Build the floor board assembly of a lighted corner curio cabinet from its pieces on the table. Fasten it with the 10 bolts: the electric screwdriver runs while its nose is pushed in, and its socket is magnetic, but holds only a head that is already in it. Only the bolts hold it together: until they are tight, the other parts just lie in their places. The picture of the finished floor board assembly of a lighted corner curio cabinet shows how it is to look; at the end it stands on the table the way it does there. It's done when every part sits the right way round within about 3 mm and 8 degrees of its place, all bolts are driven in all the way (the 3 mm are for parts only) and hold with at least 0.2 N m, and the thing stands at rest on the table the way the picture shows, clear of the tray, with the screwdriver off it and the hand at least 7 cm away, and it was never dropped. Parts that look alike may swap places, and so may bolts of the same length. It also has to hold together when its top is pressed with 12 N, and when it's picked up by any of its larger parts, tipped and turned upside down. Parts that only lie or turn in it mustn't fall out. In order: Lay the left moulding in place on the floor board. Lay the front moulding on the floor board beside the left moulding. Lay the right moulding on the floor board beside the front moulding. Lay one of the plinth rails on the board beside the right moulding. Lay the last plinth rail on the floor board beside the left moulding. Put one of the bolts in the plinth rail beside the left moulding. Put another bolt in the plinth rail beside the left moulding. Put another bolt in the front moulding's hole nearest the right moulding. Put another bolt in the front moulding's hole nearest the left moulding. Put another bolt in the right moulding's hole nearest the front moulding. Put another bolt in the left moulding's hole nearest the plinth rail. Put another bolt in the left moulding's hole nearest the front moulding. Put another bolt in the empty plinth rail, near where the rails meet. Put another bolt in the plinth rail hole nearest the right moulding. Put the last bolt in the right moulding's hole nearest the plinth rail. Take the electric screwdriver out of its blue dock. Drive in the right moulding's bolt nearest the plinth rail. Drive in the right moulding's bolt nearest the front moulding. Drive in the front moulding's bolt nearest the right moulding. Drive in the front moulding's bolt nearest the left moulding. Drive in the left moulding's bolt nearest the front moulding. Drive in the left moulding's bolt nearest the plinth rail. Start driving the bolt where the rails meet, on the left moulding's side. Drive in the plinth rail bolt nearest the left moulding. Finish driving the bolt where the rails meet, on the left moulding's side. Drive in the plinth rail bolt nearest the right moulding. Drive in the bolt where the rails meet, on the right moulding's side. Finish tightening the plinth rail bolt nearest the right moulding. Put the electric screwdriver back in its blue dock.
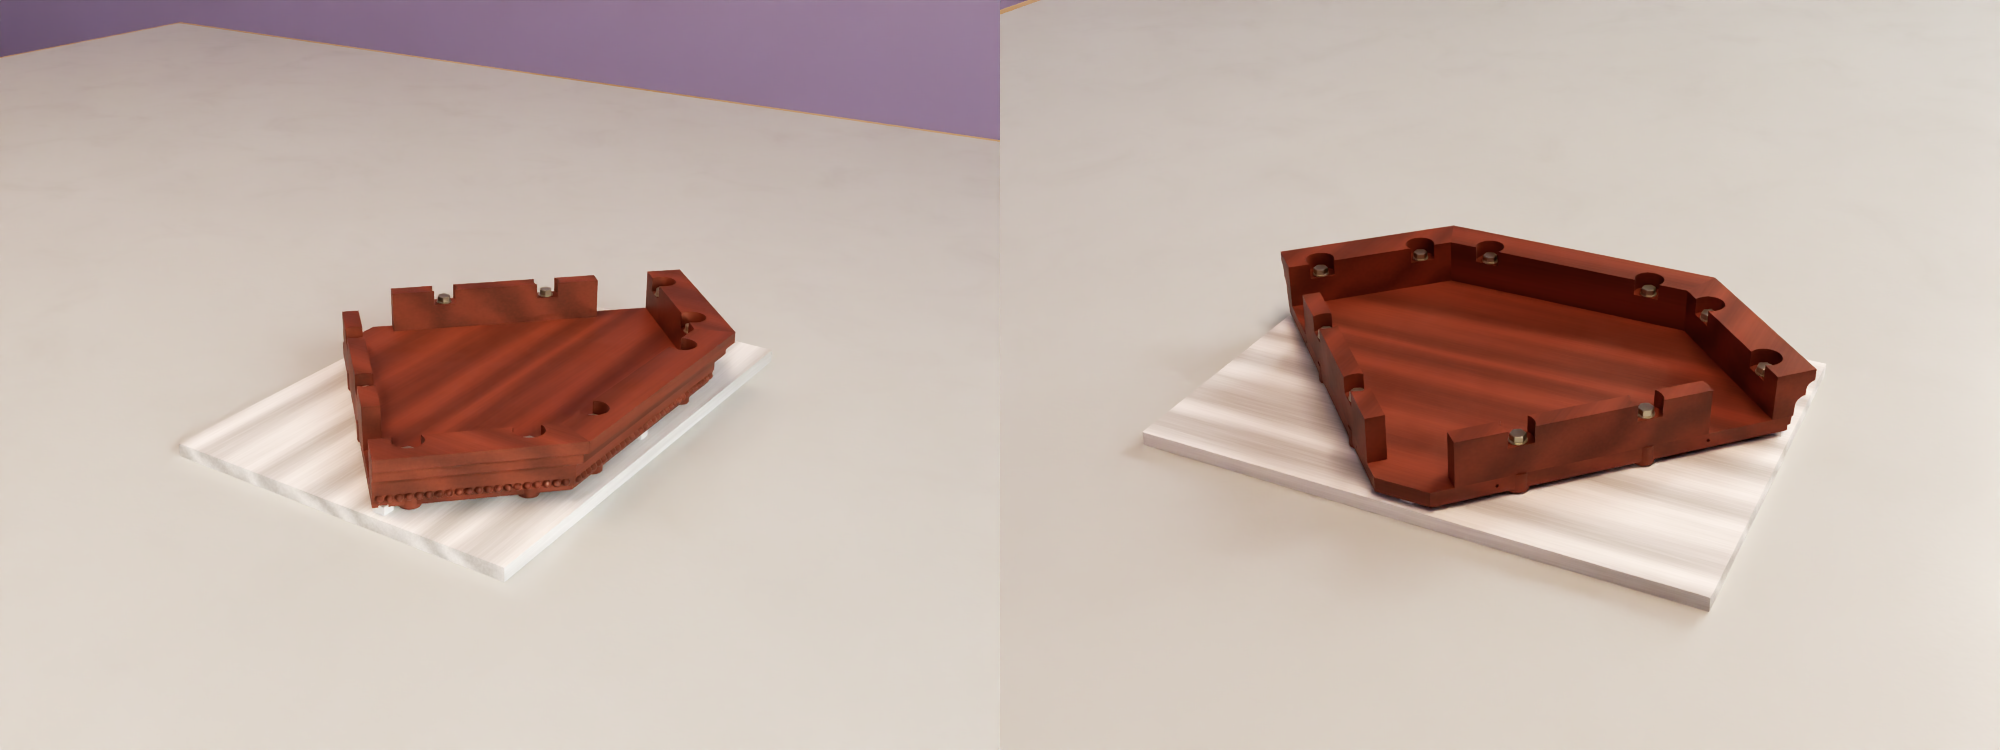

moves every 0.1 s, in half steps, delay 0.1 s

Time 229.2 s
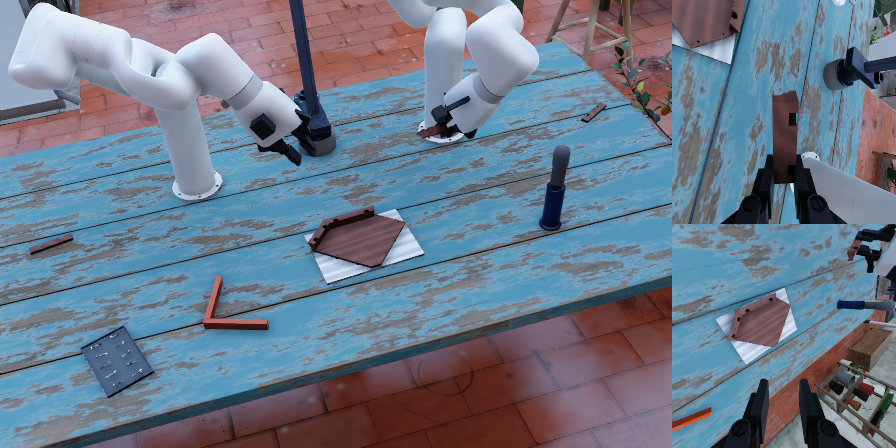C541 R466709540556583495583444497031e336661587 L544736593451581533460446574018e507648644

R536496513501506487500 L441476434515466506500
R535496510501506487500 L440476431514466504500
R538496512499506487500 L440476431514466504500e510496487
R539496510499506487500 L443478430513466506500
R537496509501506487500 L444480428513466506500
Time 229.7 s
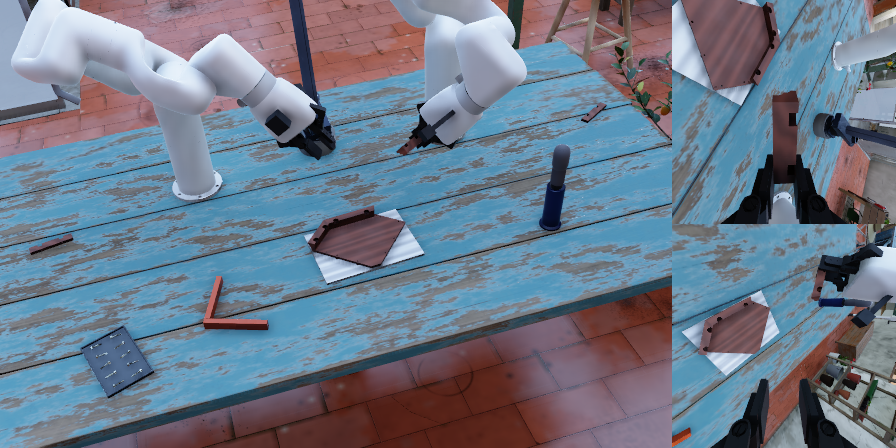C541 R477708543565575491575434492031e340657586 L526730575438574526441434547018e509647641

R535498509500504489500 L445480431514466504500
R536500507500504489500 L442478432514466504500
R539510506499504491500 L446478438512468503500e500502496
R543520501501504494500 L451480442509470504500
R542530498500502496500 L465486455507478503500
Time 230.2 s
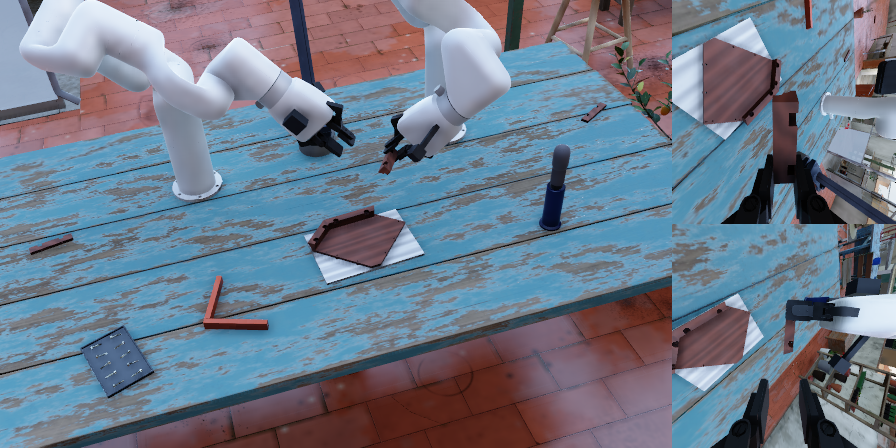C541 R487709545571570489569428488031e349650584 L511725558431570516432429519018e510647637

R540534493 L474490469506486502500
R531532494 L488492482501492503500
R521522496 L494496493499496502500
R511510496
hold
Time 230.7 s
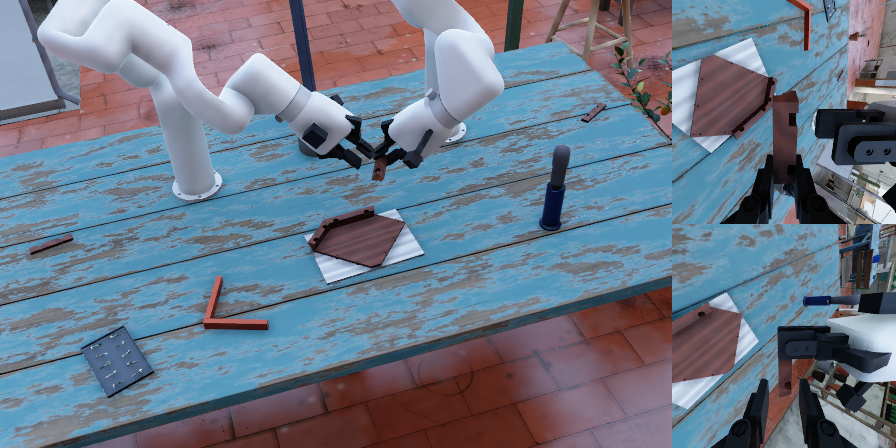C541 R495717544572569488568427488031e363644581 L506723552428568512432427510018e509647636

R501500498
hold
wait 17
R502502501
R506504501
R511510500
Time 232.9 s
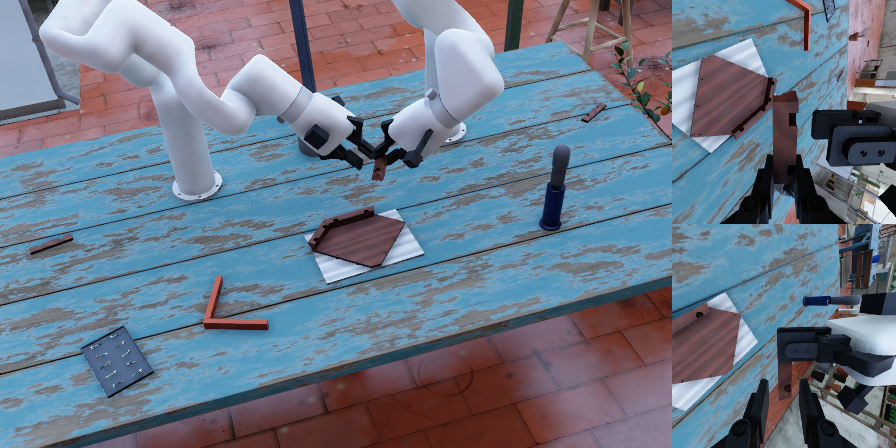C541 R496717544572568488567427488031e364643580 L507723552428568512432427510018e509647636

R516512498
R519516497
R521516496500500500500
R517516496
R514512497500500500500
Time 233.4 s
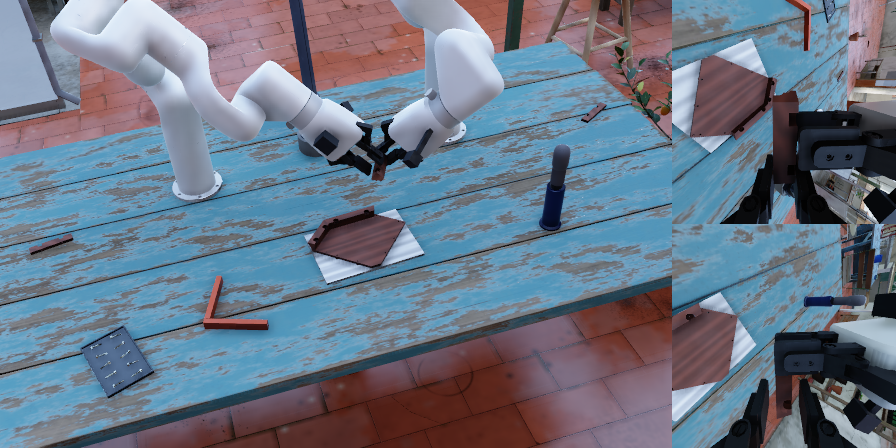C541 R501721544572569488568427488031e371642578 L507723552428568511432427510018e509647636

R510510498
R505504498
R501502498
hold
R500502500
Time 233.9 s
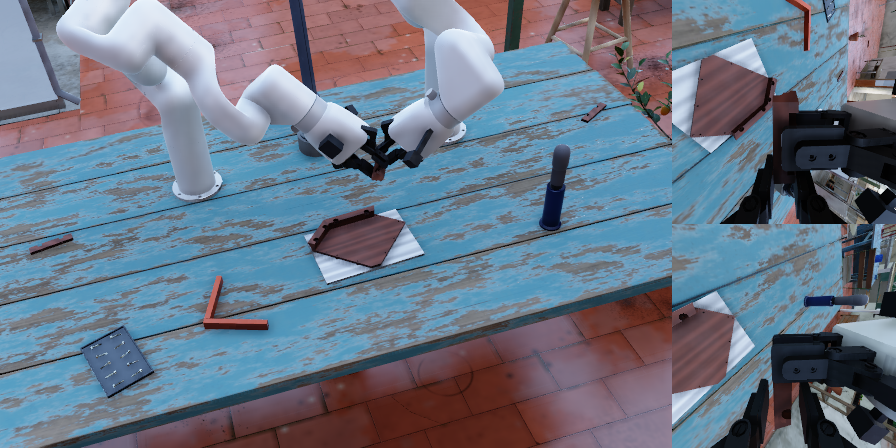C541 R502722543572569488568427488031e375641577 L507723552428568512432427510018e509647636

R500500500500500500469
hold
hold
hold
hold
hold
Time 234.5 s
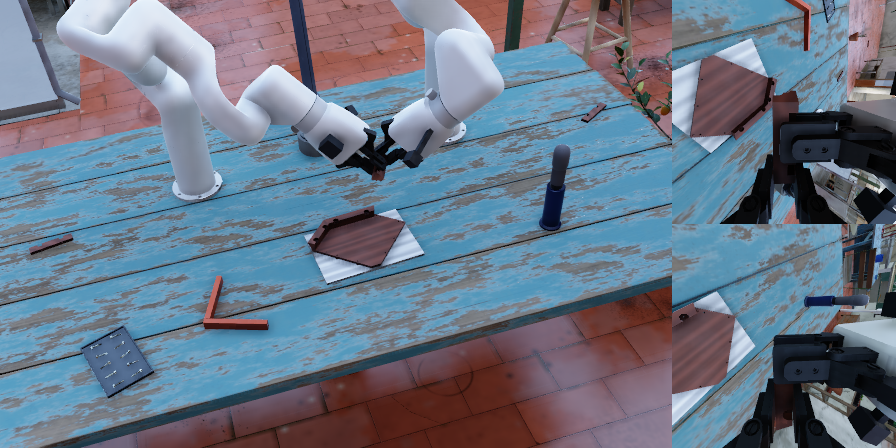C541 R502722543572569488568427488016e375641577 L507723552428568511432427510018e509647636

hold
hold
hold
hold
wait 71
L500500500500500500515
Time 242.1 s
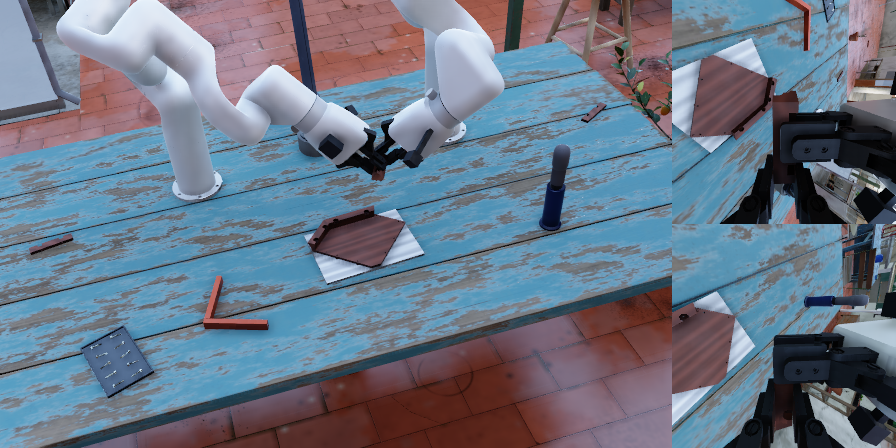C541 R502722543572569488568427488016e375641577 L507723552428568512432427510018e509647636

L500500500500500500512
hold
hold
hold
R498498499 L507494499
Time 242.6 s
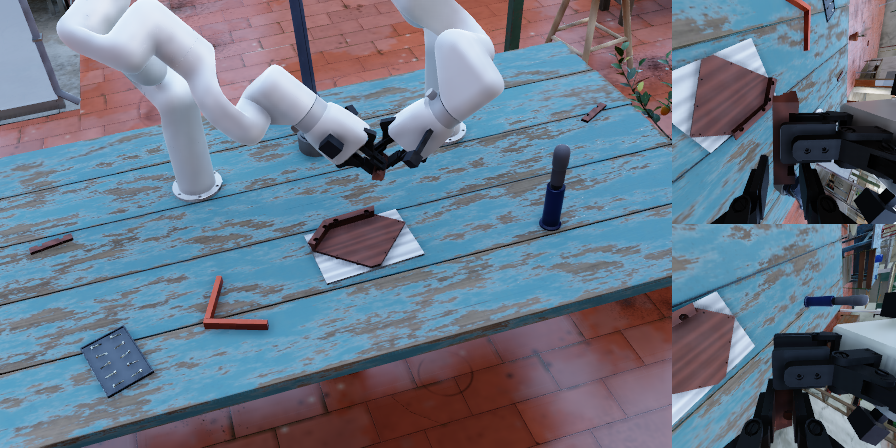C541 R502722543572569488568427488016e375641577 L507723552428568512432427510030e509647636

R496496500 L513488499
R493492501 L528474497
R488488503 L539464495
R486488503502502501500 L555458493501498498500
R485492504503506503500 L564464499502500496505
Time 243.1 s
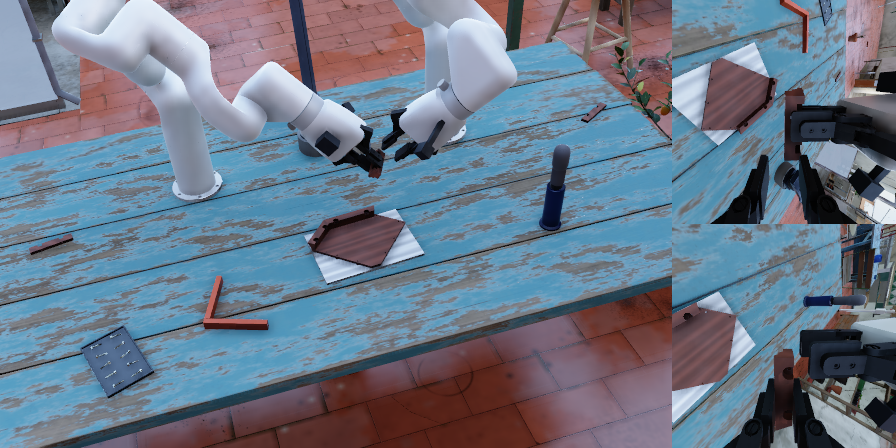C541 R500720543572569488567427488016e372642578 L513717551428568511432427510030e512646635

R491498507507512505500 L576476506502500496500
R497504507509520504500 L588492514503498497500
R502514510512526507500 L592508520504496495500
R504522511514530508500 L597514522503496493497e540488482
R507524509516534509500 L598520531503498493500
